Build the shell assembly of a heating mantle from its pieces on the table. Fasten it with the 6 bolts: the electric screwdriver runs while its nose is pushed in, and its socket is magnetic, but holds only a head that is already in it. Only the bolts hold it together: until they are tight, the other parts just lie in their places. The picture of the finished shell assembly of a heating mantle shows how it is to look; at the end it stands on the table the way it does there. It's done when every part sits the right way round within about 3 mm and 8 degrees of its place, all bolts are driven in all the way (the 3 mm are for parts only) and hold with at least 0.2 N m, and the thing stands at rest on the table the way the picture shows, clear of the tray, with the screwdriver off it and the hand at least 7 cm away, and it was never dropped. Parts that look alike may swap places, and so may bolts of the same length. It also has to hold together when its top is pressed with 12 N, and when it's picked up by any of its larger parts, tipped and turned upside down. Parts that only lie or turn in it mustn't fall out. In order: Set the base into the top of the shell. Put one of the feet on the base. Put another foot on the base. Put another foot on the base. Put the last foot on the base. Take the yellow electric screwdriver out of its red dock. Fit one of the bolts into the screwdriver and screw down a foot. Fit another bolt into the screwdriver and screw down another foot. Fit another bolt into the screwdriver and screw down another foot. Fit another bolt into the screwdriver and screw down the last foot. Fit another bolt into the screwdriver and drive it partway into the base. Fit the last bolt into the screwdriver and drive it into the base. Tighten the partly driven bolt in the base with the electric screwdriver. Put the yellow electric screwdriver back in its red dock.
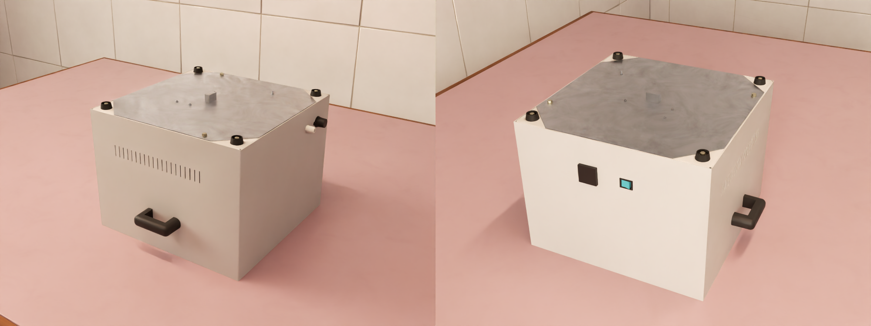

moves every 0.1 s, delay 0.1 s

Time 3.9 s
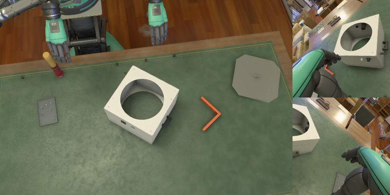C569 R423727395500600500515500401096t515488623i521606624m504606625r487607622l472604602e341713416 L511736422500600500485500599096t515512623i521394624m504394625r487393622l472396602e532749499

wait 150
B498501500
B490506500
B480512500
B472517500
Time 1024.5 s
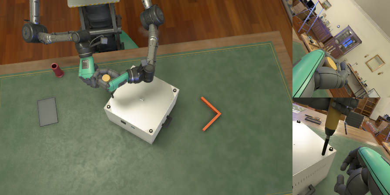C569 R451768374530593477490479403002t518534606i518560608m506543574r490540566l479539560e366765438 L453724364408488536535510593000t536437603i520464570m505466569r491467562l478468559e510751452

L500501500
hold
L500499500
L500499500
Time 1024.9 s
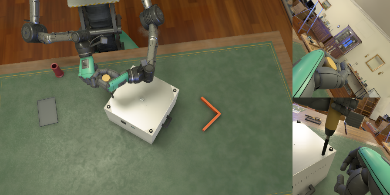C569 R451768374530593477490479403002t518534606i518560608m506543574r490540566l479539560e366765438 L453724364408489536535510593000t536437603i520464570m505466569r491467562l478468559e510751452

hold
hold
hold
Ll500493490
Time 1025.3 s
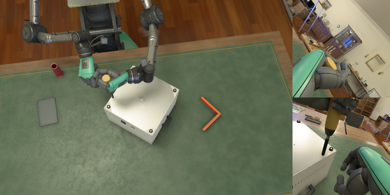C569 R451768374530593477490479403002t518534606i518560608m506543574r490540566l479539560e366765438 L453724364408488536535510593000t536437603i520464570m505466569r491467562l478468559e510751452

hold
hold
hold
Li500492486
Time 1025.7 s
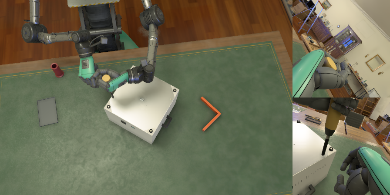C569 R451768374530593477490479403002t518534606i518560608m506543574r490540566l479539560e366765438 L453724364408488536535510593000t536437603i520464570m505466569r491467562l478468559e510751452

hold
hold
hold
hold
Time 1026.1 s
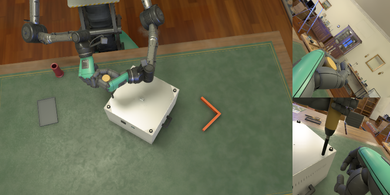C569 R451768374530593477490479403002t518534606i518560608m506543574r490540566l479539560e366765438 L453724364408488536535510593000t536437603i519464570m505466569r491467562l478468559e510751452

hold
Li501492486
hold
hold
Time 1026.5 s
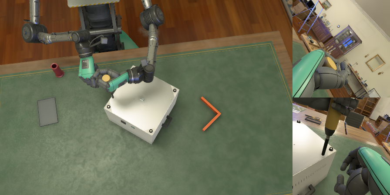C569 R451768374530593477490479403002t518534606i518560608m506543574r490540566l479539560e366765438 L453724364408488536535510593000t536437603i520464570m505466569r491467562l478468559e510751452

hold
hold
hold
hold
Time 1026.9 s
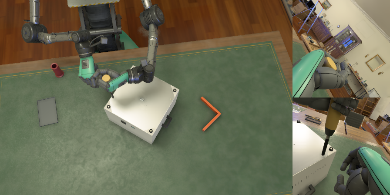C569 R451768374530593477490479403002t518534606i518560608m506543574r490540566l479539560e366765438 L453724364408488536535510593000t536437603i520464570m505466569r491467562l478468559e510751452

hold
hold
hold
hold
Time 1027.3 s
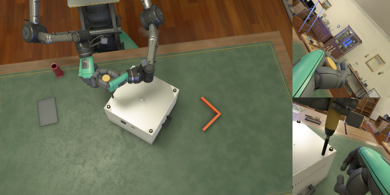C569 R451768374530593477490479403002t518534606i518560608m506543574r490540566l479539560e366765438 L453724364408488536535510593000t536437603i520464570m505466569r491467562l478468559e510751452

hold
hold
Li502492486l501492490
L499500501
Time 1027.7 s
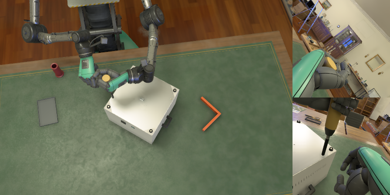C569 R451768374530593477490479403002t518534606i518560608m506543574r490540566l479539560e366765438 L453724364408488536535510593000t536437603i520464570m505466569r491467562l478468559e510751452

L499501501
L499502501
L499502501
hold
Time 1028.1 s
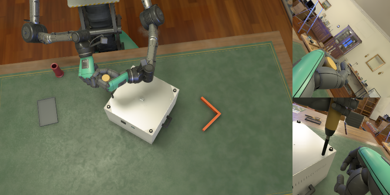C569 R451768374530593477490479403002t518534606i518560608m506543574r490540566l479539560e366765438 L453725364408489536535510593000t536437603i520464570m505466569r491467562l478468559e510751452

L499502500
Li501492486
hold
hold
